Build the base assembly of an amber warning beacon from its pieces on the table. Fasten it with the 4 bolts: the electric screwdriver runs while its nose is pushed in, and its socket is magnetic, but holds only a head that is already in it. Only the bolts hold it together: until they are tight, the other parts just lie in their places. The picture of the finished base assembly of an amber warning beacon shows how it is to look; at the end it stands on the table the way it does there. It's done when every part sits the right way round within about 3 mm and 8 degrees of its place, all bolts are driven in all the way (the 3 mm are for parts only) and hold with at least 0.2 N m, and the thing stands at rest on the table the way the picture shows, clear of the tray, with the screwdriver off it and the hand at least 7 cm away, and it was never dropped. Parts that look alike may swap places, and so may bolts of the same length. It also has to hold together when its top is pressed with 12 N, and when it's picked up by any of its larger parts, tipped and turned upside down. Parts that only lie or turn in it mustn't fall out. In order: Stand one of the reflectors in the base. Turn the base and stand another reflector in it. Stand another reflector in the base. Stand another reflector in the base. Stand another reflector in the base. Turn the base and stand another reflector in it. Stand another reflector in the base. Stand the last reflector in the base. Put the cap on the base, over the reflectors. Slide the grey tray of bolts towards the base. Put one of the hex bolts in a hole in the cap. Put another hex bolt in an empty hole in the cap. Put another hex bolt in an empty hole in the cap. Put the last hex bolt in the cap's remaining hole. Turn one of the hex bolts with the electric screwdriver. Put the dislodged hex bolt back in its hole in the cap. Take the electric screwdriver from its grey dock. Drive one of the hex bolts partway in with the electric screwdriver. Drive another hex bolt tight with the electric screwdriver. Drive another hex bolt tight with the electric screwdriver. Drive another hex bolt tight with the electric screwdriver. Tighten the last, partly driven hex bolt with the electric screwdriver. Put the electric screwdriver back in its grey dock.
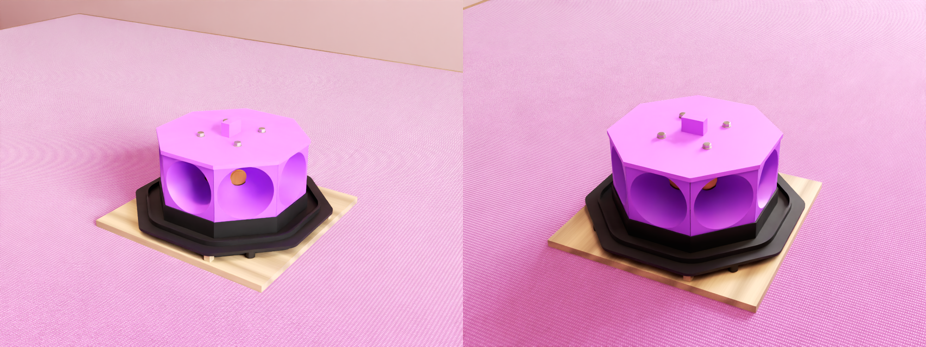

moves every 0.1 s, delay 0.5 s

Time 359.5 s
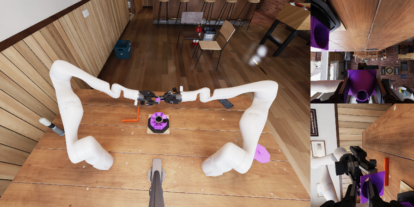C552 R510662394402518505517598499018e652610362 L505666394596526495505500600044e376590379

hold
hold
hold
hold
hold
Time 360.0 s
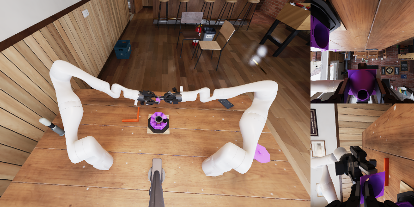C552 R510662394402517505517598499004e652610362 L506666394596526495505500600044e376590379

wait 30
L500500500500500500522
hold
hold
hold
hold
L498500500
L496499500
L490497501
R501500500 L485495500500500500497
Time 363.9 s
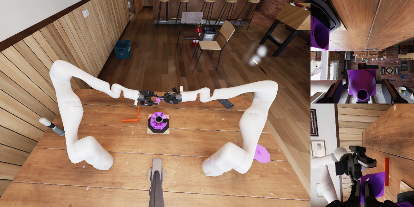C552 R510662394402517505517598499004e652610362 L505666394596526495505500600066e376590379

R504499499500500499500 L478495501501500501500
R508498497 L475495501502501502485
R513496488500500498500 L473495502506502506500
R517494478500500496500 L472497501509504511484
R521491469500500494500 L471498501513506516500
R522489463500499493500 L470500501515508520483
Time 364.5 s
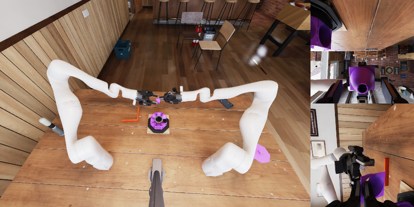C552 R510662394402517505517598499004e652610362 L502665394596526495505500600066e374588377

R523491460499499492500 L470500501516510522500
R523495460499500492500 L469501501516511522493
R520507464499500493500 L469501502516512522500
R516520469500499494500 L469501501515513523500
R512530475499499495500 L469501501513514523500
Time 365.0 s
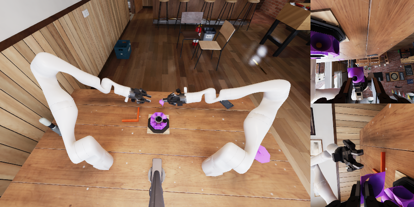C552 R518659386403523506523597499004e658601354 L487663395591541495511488599034e375571367

R509535479499499496500 L469500501512515523500
R502534485500499497500 L469500501511515523500
R495529492500500498500 L469499501510516524500
R489523497 L468500501508517524500
R487518499 L469499502506518524500
